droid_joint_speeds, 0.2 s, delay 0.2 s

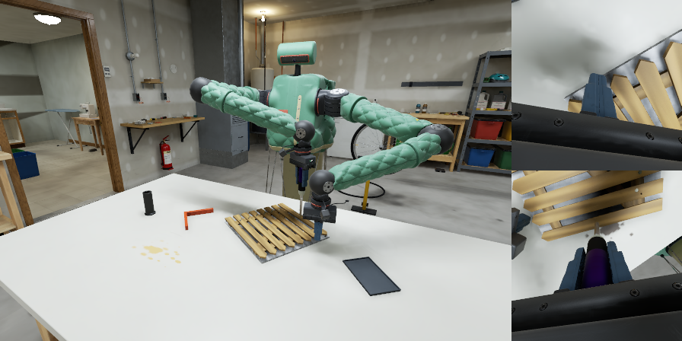R joints 98 4 -107 101 -85 71 -51, 612 242 180, -1 2 -100, -56 -83 -1, 29. L joints 69 58 -88 103 -105 77 59, 741 355 34, 0 0 -100, 21 -98 0, 0. Torso joints 686. Base. Camera 1536 539 539, -83 -46 -31, -48 88 0

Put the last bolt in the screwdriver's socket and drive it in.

[0.00, 0.00, 0.00, 0.00, 0.00, 0.00, 0.00, 0.82, 0.00, 0.00, 0.00, 0.00, 0.00, 0.00, 0.00, 0.96, 0.000, 0.000, 0.000, 0.00]
